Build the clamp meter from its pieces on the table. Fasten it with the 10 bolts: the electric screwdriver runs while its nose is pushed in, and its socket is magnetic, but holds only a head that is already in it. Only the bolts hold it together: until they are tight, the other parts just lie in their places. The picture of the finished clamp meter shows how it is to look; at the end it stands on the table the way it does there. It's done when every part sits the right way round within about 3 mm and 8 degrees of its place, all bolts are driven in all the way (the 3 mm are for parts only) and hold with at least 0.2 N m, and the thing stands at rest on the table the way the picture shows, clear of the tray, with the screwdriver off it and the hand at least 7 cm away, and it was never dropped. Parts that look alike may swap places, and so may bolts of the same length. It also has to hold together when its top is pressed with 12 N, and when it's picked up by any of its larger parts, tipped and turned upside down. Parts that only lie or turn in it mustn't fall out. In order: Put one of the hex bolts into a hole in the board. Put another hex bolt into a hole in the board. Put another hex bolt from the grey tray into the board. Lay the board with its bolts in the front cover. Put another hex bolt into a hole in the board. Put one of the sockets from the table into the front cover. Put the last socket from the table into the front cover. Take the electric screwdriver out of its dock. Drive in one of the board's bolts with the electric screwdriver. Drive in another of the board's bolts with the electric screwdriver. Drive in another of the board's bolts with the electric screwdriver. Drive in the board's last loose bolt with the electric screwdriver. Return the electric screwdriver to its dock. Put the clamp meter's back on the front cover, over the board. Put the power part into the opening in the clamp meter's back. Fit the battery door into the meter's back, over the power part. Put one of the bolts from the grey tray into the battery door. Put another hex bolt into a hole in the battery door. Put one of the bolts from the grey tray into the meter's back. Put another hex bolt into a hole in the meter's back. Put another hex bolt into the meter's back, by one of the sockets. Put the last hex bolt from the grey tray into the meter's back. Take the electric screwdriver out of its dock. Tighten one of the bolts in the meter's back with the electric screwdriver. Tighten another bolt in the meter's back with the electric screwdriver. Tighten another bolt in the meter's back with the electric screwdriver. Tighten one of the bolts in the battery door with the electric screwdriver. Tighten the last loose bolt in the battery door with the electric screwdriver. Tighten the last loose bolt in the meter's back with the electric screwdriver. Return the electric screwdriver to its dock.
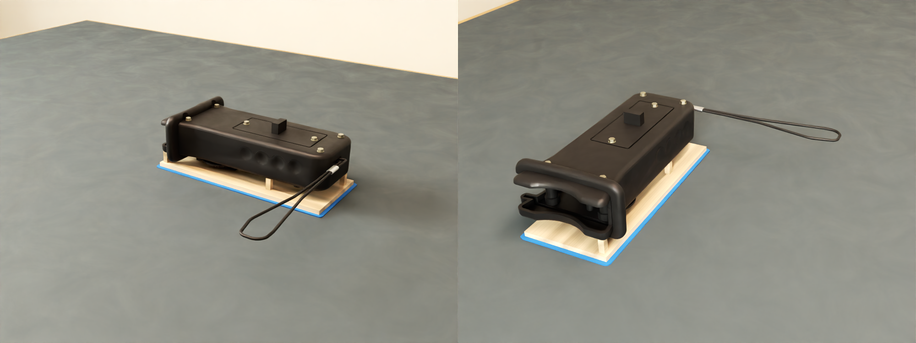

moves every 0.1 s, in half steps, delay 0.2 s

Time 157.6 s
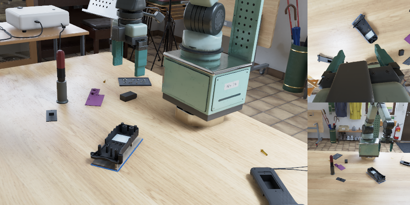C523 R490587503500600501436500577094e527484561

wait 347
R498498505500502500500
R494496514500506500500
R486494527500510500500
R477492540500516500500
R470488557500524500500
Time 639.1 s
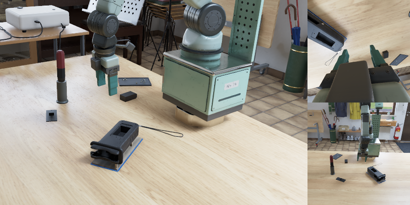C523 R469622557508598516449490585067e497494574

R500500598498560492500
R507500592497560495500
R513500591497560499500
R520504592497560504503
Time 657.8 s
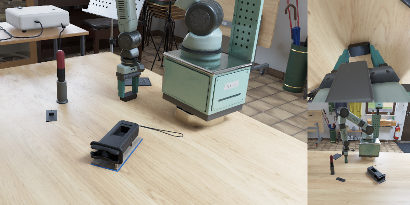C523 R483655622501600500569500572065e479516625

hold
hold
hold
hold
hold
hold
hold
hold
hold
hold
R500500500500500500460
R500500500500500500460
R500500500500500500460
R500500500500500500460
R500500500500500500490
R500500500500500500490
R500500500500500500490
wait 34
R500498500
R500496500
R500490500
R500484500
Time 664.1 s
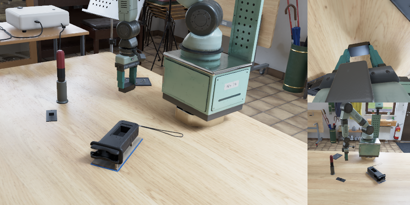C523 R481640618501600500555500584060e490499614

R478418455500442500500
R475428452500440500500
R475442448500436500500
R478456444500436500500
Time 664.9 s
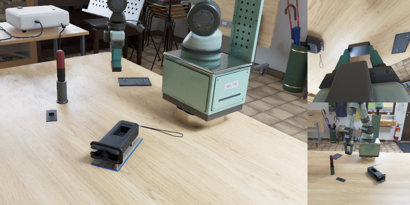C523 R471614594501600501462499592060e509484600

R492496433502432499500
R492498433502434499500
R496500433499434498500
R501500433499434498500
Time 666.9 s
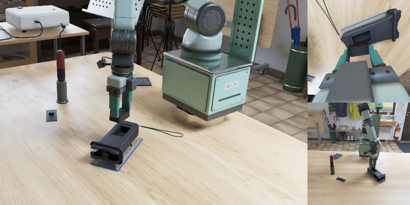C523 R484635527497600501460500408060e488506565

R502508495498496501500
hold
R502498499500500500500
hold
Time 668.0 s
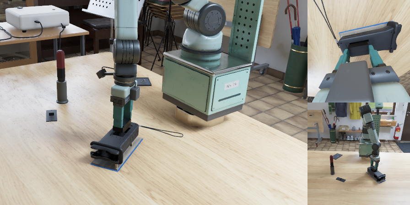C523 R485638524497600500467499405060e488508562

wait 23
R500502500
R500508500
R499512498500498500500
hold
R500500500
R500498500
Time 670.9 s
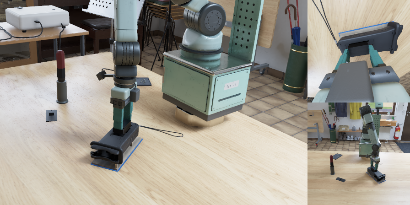C523 R485641524497600500468499405060e487509560

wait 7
R498498501
hold
R500498500
hold
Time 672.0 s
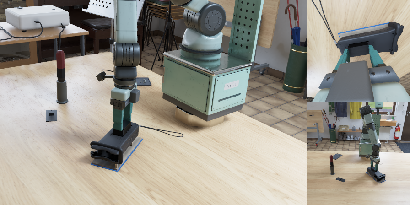C523 R485641524497600500468499405060e487509560

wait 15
Re520492481
hold
hold
R500498500
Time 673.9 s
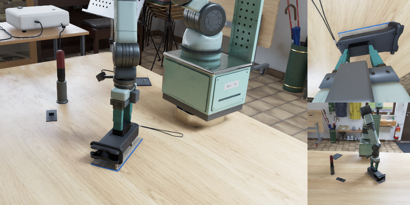C523 R485641524497600500468499405060e490508558

hold
hold
R499498498
R500498500
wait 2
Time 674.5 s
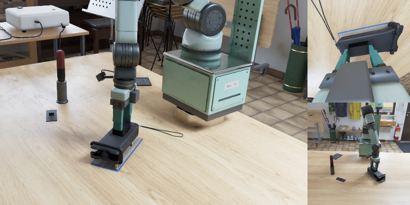C523 R485641524497600500468499405060e490508558

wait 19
Re512496488
hold
hold
R500498500
hold
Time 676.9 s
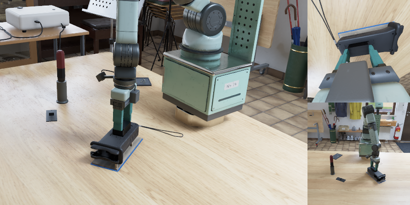C523 R485641524497600500468499405060e491508556

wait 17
R501500502
R500500500
R499498498
hold
hold
R503498501
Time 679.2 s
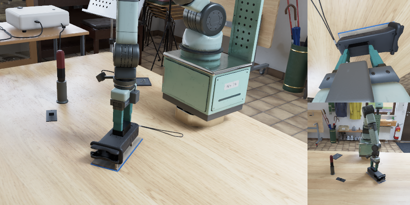C523 R485641524497600500468499405060e491508556

R501498502
hold
hold
hold
hold
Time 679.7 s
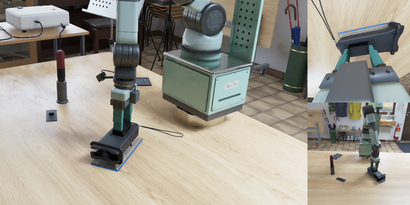C523 R485641524497600500468499405060e491508556

Re508498494
hold
hold
hold
hold
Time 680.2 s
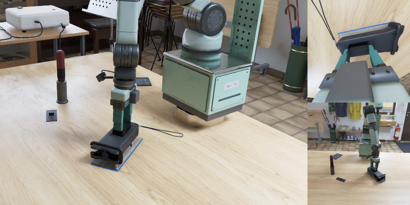C523 R485641524497600500468499405060e492508555

R499498498
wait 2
R502496499
R502498499
R501498502
R498498501
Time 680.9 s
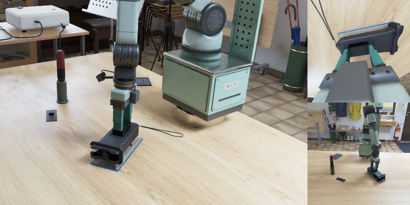C523 R485641524497600500468499405060e492507555

hold
hold
R503498501
hold
R498498501
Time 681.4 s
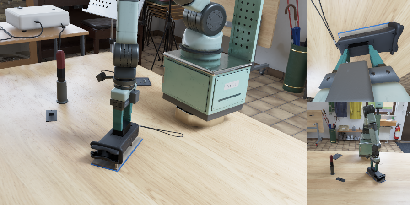C523 R485641524497600500468499405060e492507555

R497498499
R501498497
R502498499
R501498502
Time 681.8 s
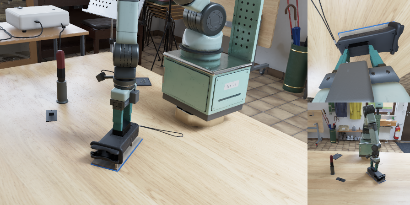C523 R485641524497600500468499405060e492508555

hold
R497498499
R499498498
R502498499
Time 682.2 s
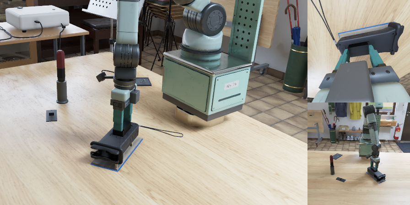C523 R485641524497600500468499405060e492508555

hold
R498496501
R498498501
hold
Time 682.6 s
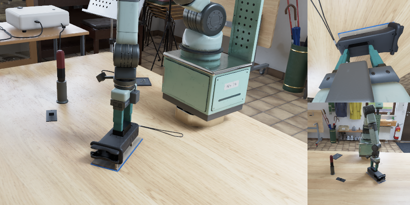C523 R485641524497600500468499405060e492508555

hold
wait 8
R503498501
hold
hold
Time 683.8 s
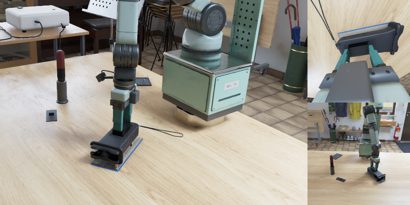C523 R486641524497600500468499405060e492508555

R498498501
hold
R499496498
R502498499
hold
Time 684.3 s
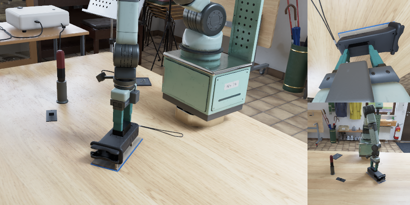C523 R485641524497600500468499405060e492508555

R501498502
R498496501
R499498498
hold
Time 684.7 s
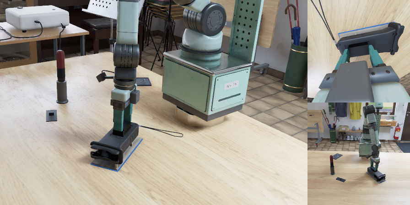C523 R485641524497600500468499405060e492507555

R502498499
R499496503
R498498501
R499498498
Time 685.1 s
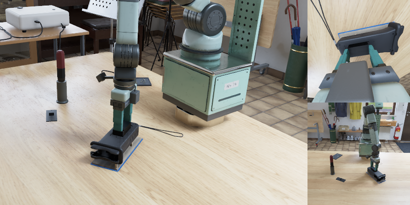C523 R486641524497600500468499405060e492507555

R502498499
hold
hold
R498498501
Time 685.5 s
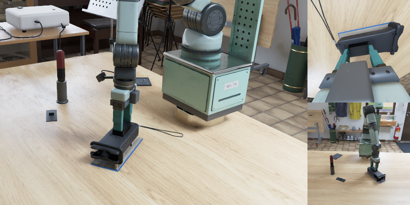C523 R485641524497600500468499405060e492508555

R500498500
hold
hold
hold
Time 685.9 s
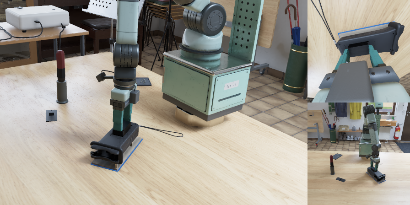C523 R485641524497600500468499405060e492508555

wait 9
R498498501
hold
hold
R501498497
R502498499
R501498502
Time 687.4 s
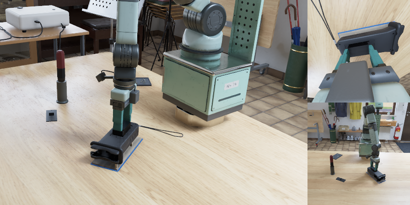C523 R485641524497600500468499405060e492508555

hold
R497498499
R499498498
R502498499
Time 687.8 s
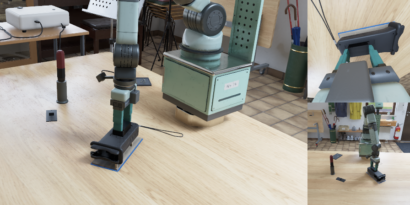C523 R485641524497600500468499405060e492508555

hold
R499496503
R498498501
R501498497
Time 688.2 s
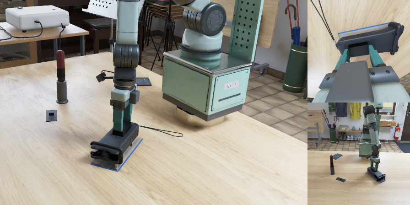C523 R485641524497600500468499405060e492508555

R502498499
hold
hold
R498498501
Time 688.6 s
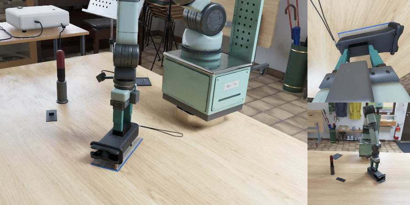C523 R485641524497600500468499405060e492508555

R500498500
hold
hold
hold
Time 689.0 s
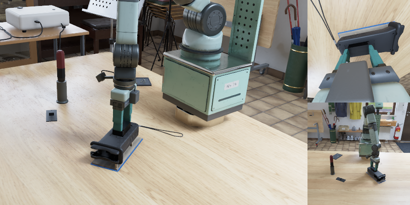C523 R485641524497600500468499405060e492508555

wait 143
R500500500
hold
hold
hold
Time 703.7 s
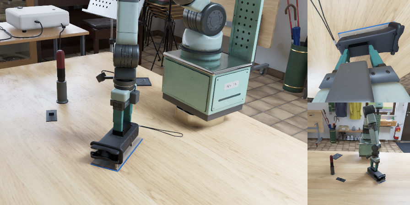C523 R485642524497600500468499405060e492508555

R500500500
hold
R499498498
hold
R500498500
hold
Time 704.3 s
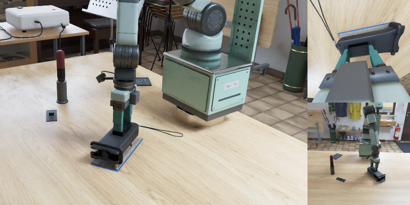C523 R485642524497600500468499405060e492508555

hold
hold
Re506498495
hold
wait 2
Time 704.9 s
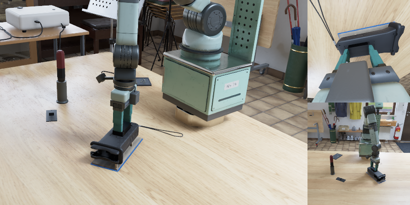C523 R485642524497600500468499405060e493508554

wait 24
R500502500
R500506500
R500508500
R500506500
R500506500
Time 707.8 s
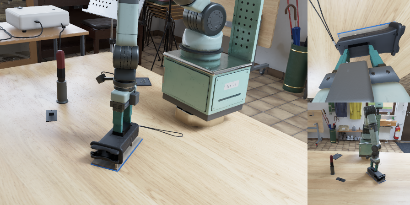C523 R485643524497600500468499405060e493509553

R500508500
R500508500
R500506500
hold
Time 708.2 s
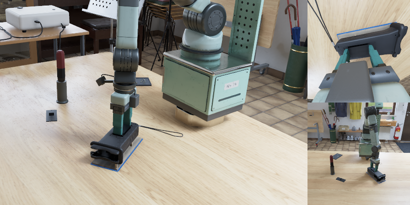C523 R485645524497600500468499405060e493510551

hold
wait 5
R500500500500500500514
R500500500500500500505
hold
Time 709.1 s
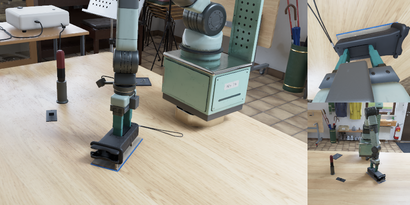C523 R485646524497600500468499405060e493511551

hold
hold
hold
hold
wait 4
